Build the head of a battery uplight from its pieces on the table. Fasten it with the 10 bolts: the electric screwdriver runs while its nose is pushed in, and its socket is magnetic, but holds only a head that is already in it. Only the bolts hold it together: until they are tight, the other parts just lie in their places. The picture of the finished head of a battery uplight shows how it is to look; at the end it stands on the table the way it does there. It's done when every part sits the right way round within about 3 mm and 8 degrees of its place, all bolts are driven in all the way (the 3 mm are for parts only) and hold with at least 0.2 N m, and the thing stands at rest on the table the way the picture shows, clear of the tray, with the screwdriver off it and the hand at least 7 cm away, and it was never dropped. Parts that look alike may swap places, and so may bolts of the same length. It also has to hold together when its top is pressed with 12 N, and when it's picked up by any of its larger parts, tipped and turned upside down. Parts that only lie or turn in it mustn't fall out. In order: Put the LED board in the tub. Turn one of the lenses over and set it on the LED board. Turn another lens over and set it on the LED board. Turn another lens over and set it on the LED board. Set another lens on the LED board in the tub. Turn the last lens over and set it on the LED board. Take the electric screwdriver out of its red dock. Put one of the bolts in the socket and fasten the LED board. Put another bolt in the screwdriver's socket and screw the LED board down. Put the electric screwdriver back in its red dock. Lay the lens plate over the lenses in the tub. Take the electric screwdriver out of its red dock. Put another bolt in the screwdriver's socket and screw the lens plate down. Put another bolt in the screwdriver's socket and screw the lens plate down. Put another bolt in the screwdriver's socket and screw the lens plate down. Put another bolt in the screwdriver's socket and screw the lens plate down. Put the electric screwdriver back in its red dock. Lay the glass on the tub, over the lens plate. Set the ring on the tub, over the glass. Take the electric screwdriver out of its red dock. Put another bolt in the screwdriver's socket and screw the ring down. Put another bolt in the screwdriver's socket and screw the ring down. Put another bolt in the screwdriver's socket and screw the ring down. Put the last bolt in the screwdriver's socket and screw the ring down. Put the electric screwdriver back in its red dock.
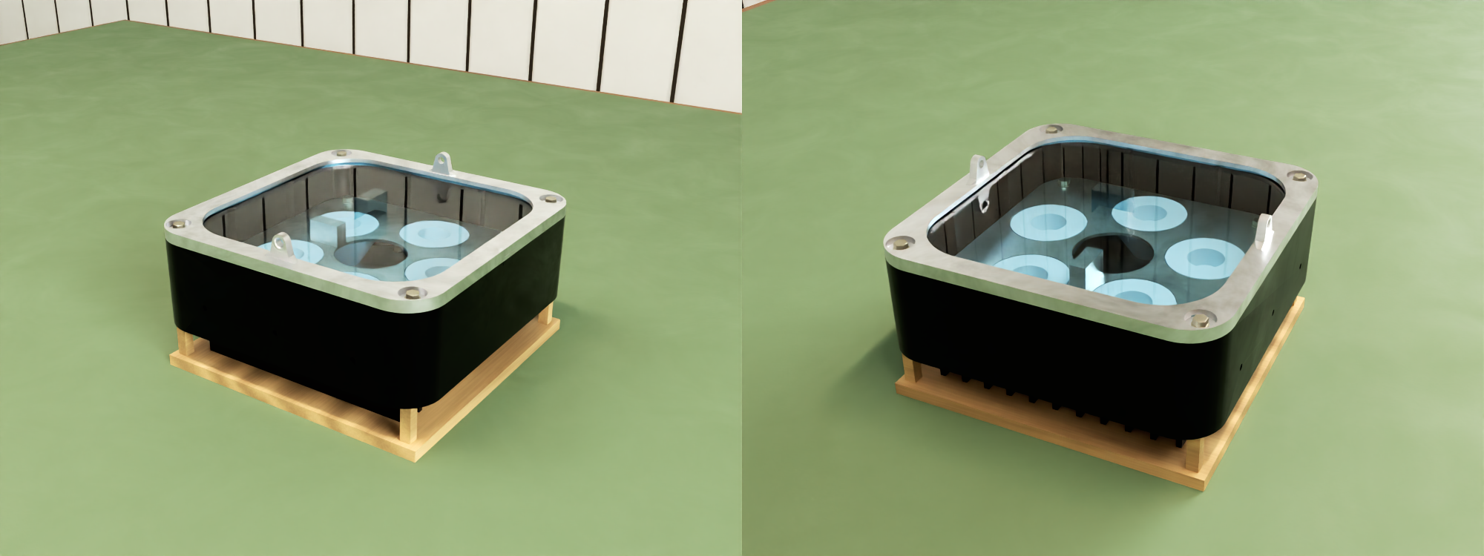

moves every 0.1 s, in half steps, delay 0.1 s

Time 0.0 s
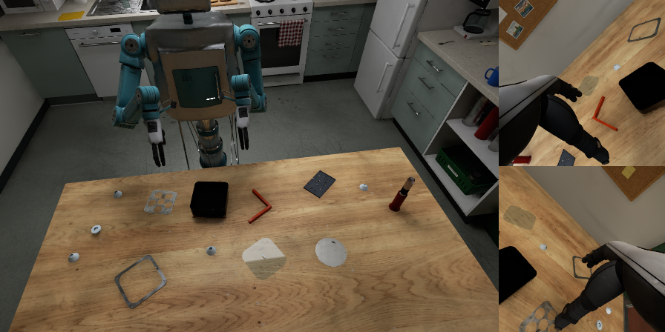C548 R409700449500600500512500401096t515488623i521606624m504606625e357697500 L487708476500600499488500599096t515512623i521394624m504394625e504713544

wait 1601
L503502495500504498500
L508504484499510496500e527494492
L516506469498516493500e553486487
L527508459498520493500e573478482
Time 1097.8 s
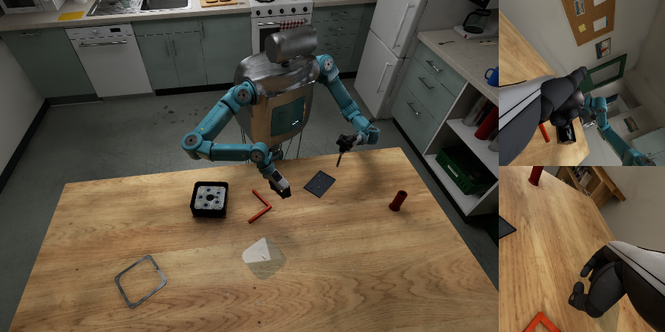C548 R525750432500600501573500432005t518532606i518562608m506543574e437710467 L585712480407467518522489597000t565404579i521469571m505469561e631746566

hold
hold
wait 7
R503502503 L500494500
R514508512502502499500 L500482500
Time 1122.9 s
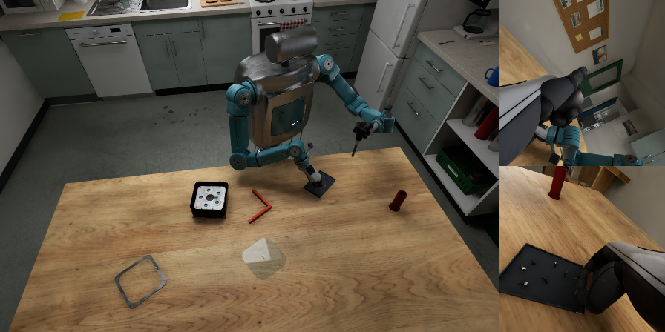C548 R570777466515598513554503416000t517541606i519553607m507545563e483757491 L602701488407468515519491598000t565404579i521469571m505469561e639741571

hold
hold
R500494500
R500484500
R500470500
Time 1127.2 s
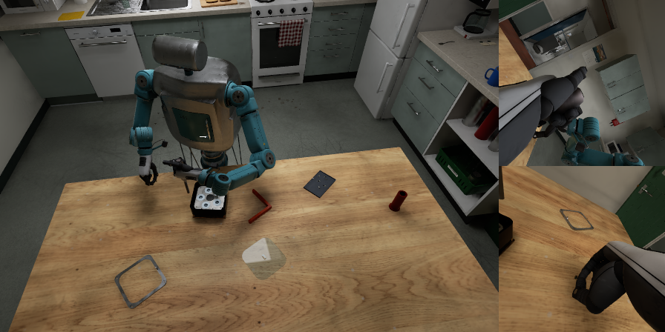C548 R384757458520598497471503404000t518542606i519553607m507545563e348753530 L421701448452467581587492548000t565404579i521469570m505469561e508741474

hold
hold
hold
Rt503516489
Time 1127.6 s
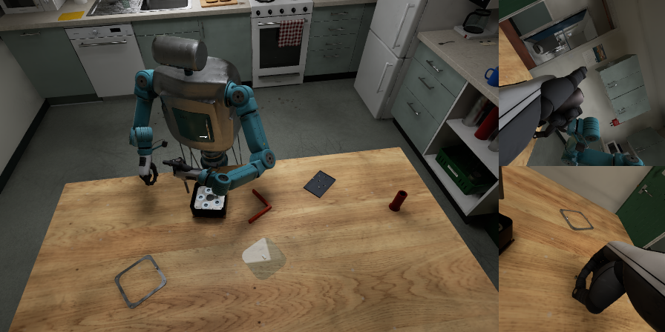C548 R384757458520598497471503404000t518542606i519553607m507545563e348753530 L421701448452467581587491548000t565404579i521469570m505469561e509741474

hold
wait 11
R500498500499500498500
R500498500498498493500
R500496498496498491500
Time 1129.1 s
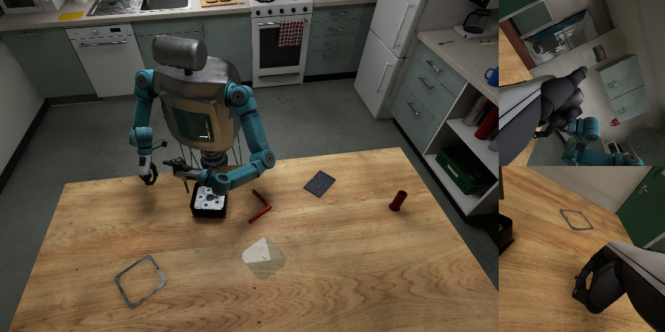C548 R384757458520598496471503404000t518542606i519553607m507545563e348753531 L421701448452468581587491548000t565404579i521469570m505469561e508741474

R502496499495498486500
R503494497494496482500
R503492497495496478500
R503492495493496478500
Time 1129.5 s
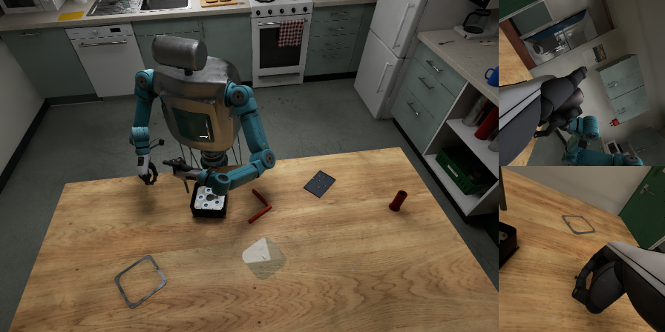C548 R385756458530595494473502404000t518542606i519553607m507545563e347754534 L421701448452468581587491548000t565404579i521469570m505469561e508741474

R503494495493496478500
R503494495493496478500t502515489i503486491
R503494495493496478500
R503494495493496478500t502516489
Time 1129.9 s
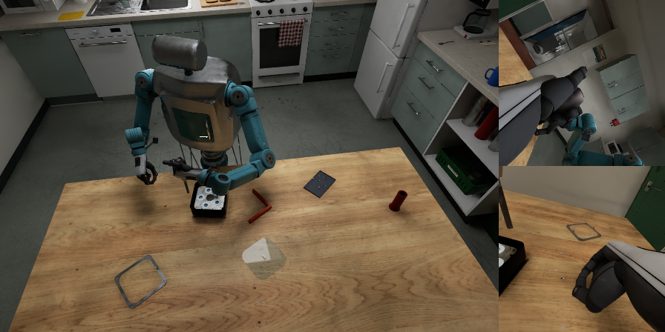C548 R386754456546588490476502403000t519543606i519551606m507545563e347756538 L421701448452468581587491548000t565404579i521469570m505469561e508741474

R501494494495496478500i503486490
R501496496495496480500i503485490
R503496495495496480500
R503494495495496478500t501515490i503486491
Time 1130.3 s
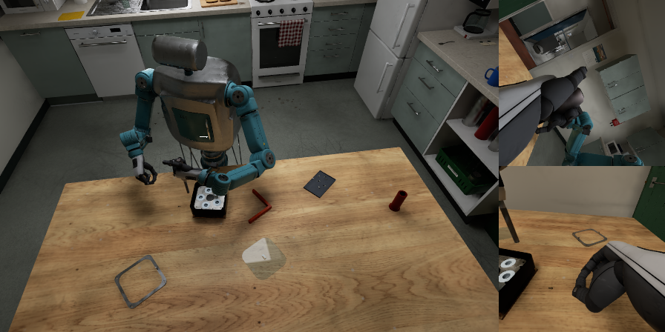C548 R387752455560579489480501402000t519543606i519551607m507545563e348757541 L421701448452468581587491548000t565404579i521469570m505469561e508741474

R503494495495496478500t501512492i502490493m500500501
R501496494495496480500t501511493i502491494m500499502
R501496494495496480500
R503496497497496481500m500499502
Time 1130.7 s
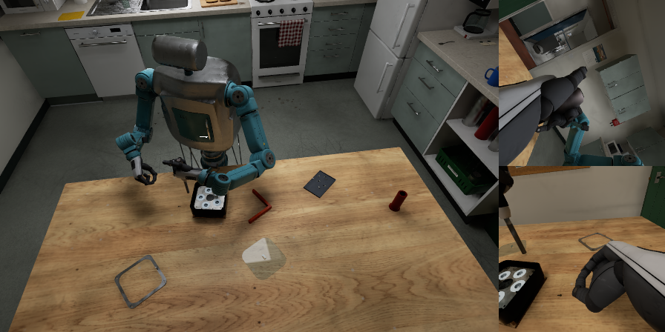C548 R388751454572569488483500401000t519543607i519551607m507545564e349758544 L421701448452468581587491548000t565404579i521469570m505469561e508741474

R505494497497496481500
R505494495497496481500
R503494495497496479500m500500501
R505496495497496479500
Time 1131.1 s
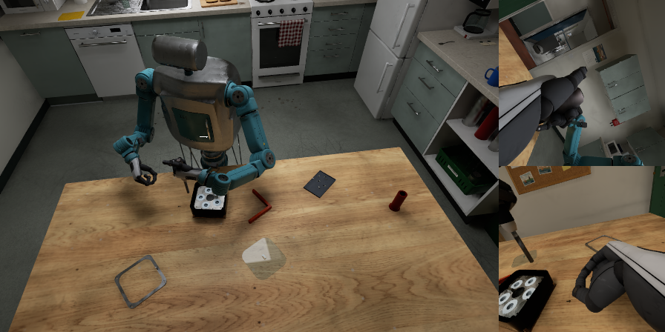C548 R390749453581557489486500401000t519543607i519551607m507544565e350759545 L421701448452468581587491548000t565404579i521469570m505469561e508741474

R505496495495496478500
R505496495495496478500e492500506
R503496495497496479500e483496504
R503496495497496479500
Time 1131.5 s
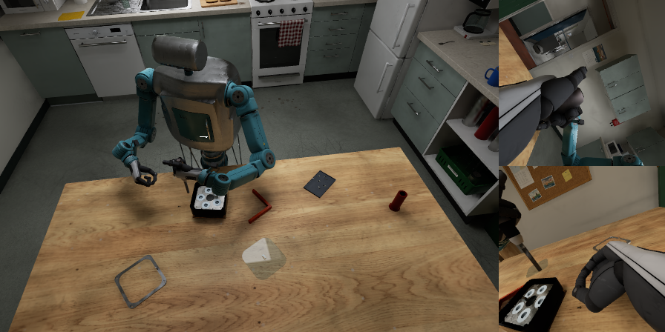C548 R391748452590542490489499401000t519543607i519551607m507544566e351759546 L421701448452467581587491548000t565404579i521469570m505469561e508741474

R506496493498496477500 L498498501
R506496493498494477500 L495496503
R506494493498494477500e499498496 L486486507500502500500
R508494492496494474500e495496497 L468472512498506500500
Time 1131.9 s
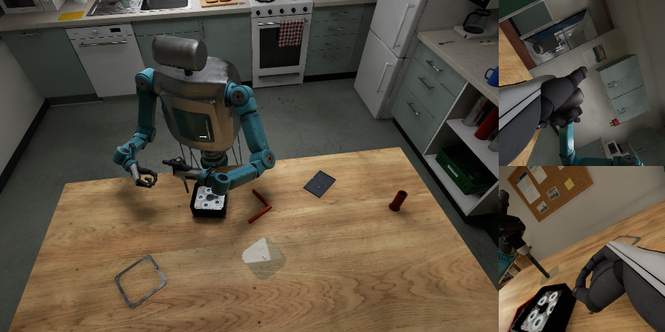C548 R392746451596527493493498400000t519543607i519551607m507544566e352760546 L420701448452467581587491548000t565404579i521469570m505469561e508741473

R508496492497494472500 L450456516498508500500
R508494492499494471500e506500491 L437444519500508500500
R510492492500494469500e500500492 L432438524500510500500
R508494494500494469500e502498490 L430436525499510498500
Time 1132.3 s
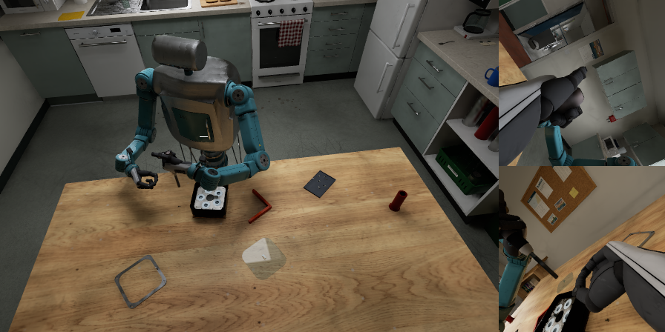C548 R394744449600506497497497400000t519543607i519551607m507544566e352759544 L411692452457467584590492543000t565404579i521469570m505469561e501738468

R508494492499494471500e505498487 L431436526499510498500
R508494492498494475500e503498486 L433436526500510500500
R507496496499496479500e501498490 L440444524500508500500
R505498497501496488500 L456460518498506500500
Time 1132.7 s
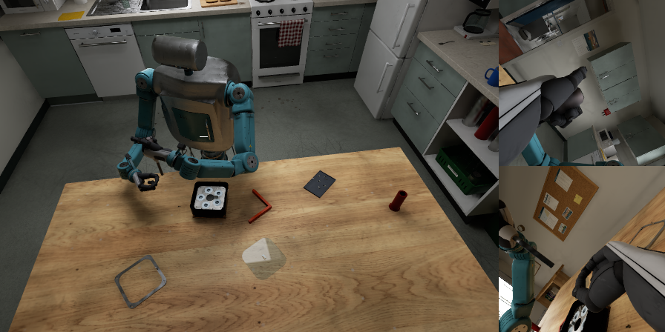C548 R396742447599484502501497400000t519543607i519551607m507544566e353759542 L396679458464468588593491535000t565404579i521469570m505469561e487731460

R502498499500498494500e495498497 L475476510
L491488504500500500500
hold
hold
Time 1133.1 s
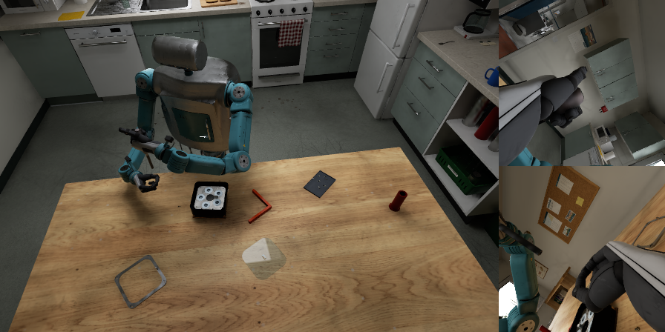C548 R397741447597478504503496400000t519543607i519551607m507544566e352758541 L390673460467468589594491532000t565404579i521469570m505469561e481727458

hold
hold
L500500500
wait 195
B500499501
B501495507
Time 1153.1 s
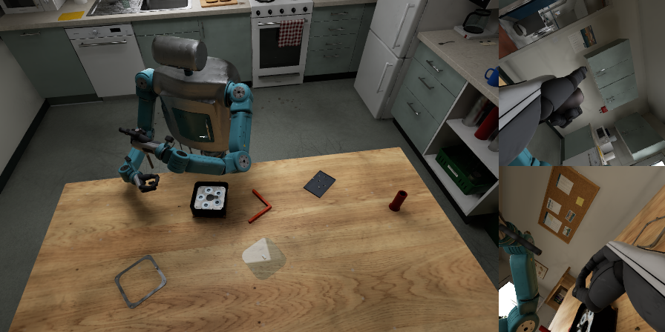C548 R397741447598478503503496400000t519543607i519551607m507544566e352758541 L390673460466468589594492533000t565404579i521469570m505469561e481727458

B502489517
B504482527
B506475537
B507468546
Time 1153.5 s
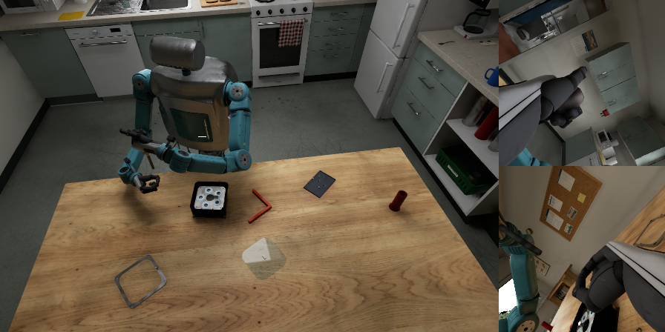C548 R398741446597478508508496400000t519543607i519551607m507544566e348758537 L390673459462468587592492537000t565404579i521469570m505469561e481727461

B508463554
B510458561
B511455567
B512452572
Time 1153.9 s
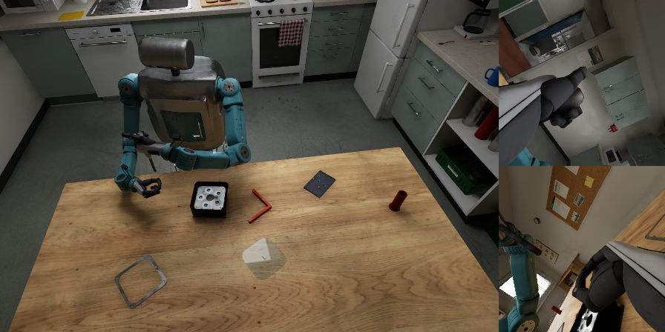C548 R401741442595478524524496403000t519543607i519551607m507544566e337758524 L391673454448468579585492552000t565404579i521469570m505469560e481727471

B513450575
B513448577
B513448577
B513449575
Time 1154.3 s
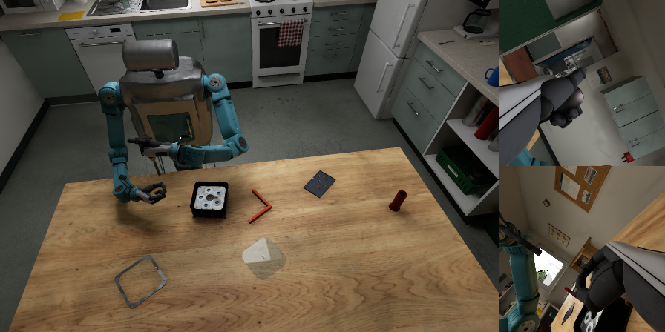C548 R406741438586478545546496411000t519543607i519551607m507544566e325758503 L394673447431468565571491570000t565404579i521469570m505469560e477727485

B513451573
B512454570
B511457564
B509461557
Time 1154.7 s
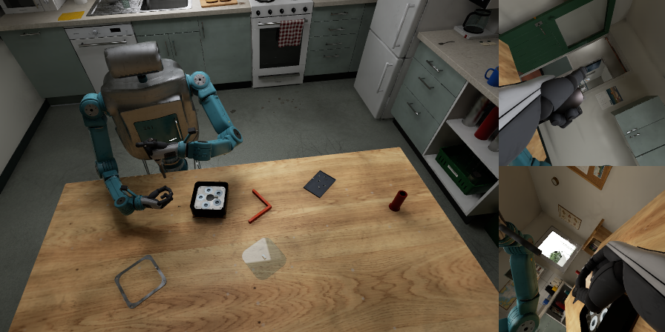C548 R412741435574478564565496424000t519543607i519551607m507544566e319758480 L399673441418468548553491585000t565404579i521469570m505468560e471727497

B508466550
B506472542
B505479533
B503485523
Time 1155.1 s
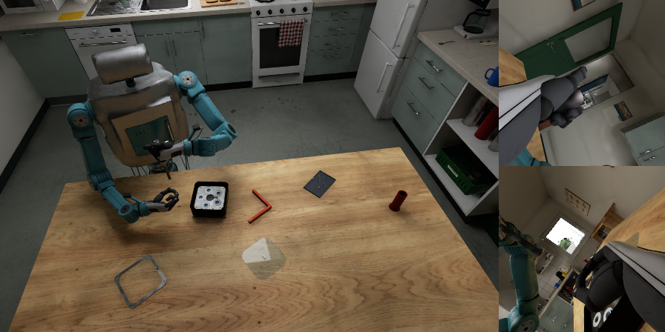C548 R417741434562478575576496435000t519543607i519551607m507544566e317758463 L402673437412468534538491592000t565404579i521469570m505468560e465727504

B501492512
hold
hold
hold
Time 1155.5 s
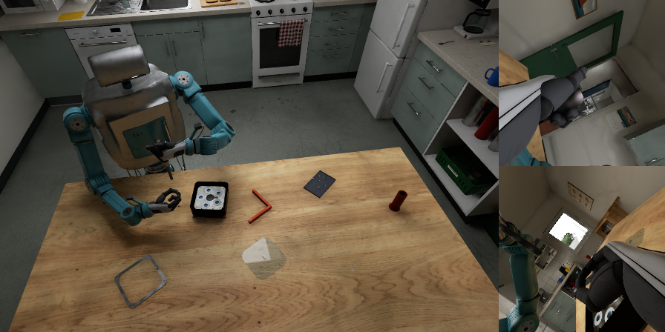C548 R418741434559478578579496439000t519543607i519551607m507544566e317758459 L404673437410468530534491594000t565404579i521469570m505468560e463727506

hold
hold
hold
hold
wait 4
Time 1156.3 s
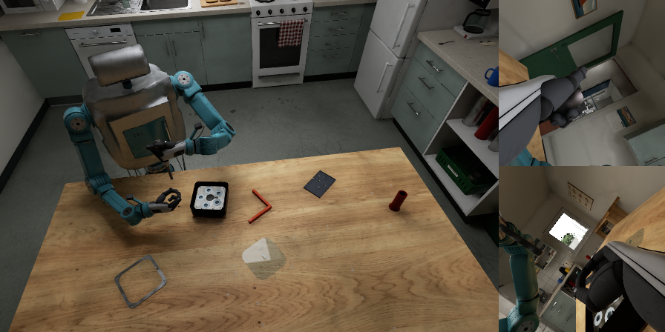C548 R418741434559478578579496439000t519543607i519551607m507544566e317758459 L404673437410468530534492593000t565404579i521469570m505468560e463727506

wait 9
R500506502 L503502503
R497516503e491498496 L511508507500498500500
R495530505500498502500t500509495i501493496 L523520514500496500500
R492546508495494503500t501510494i502491495 L538538522500494498500
R493548511490486508500t500509494i500492495 L550550529499492498500
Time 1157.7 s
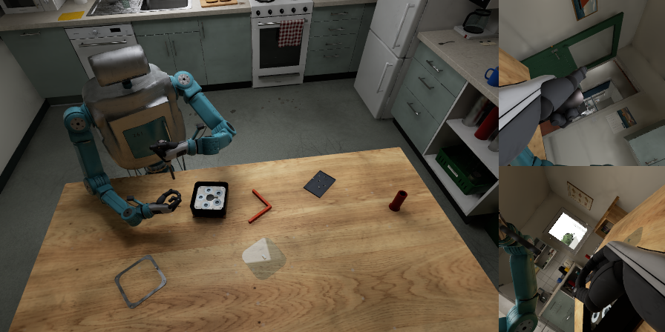C548 R418745434559479578579496439000t519543607i521551608m507544566e316758458 L406675438410467529533492594000t565404579i521469570m505468560e464729509

R497530505480474513500t500504496i499496496m500500503e507478450 L557556535498490500500
R500516500473466516500t500498499i499501499m500500506 L559558536500490500500
R500508498469460517500t499494500i498506500m500500506 L561560536500490500500
R504504501465458516500t499495500i498504501m500500505 L561558536498492500500
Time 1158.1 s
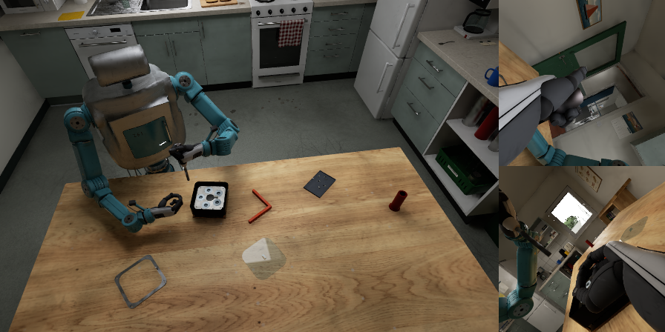C548 R416753436546494589589496454000t518543606i521551607m507544569e318754450 L418687445408468522526491596000t565404579i521469570m505468560e467736522

R504502501462458513500t500496500i499504501 L558556533499492498500
R506502501463458509500t500497500i499503500 L549546527500492498500
R505502503463458507500 L534532521
R505502505462458505500 L519518513500498500500
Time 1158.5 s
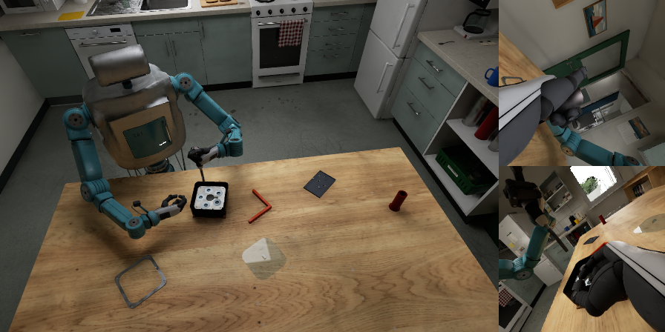C548 R416755436515522596599497485000t517537606i519556608m507544574e329743437 L431699452406468515519491598000t565404579i521469570m505468560e468741535

R503504503461458500500i500501500 L509508504
R503504505462458496500t501499500i500501500
R502504507462458494500i500501500
R502504507463458491500t500499500i499502500
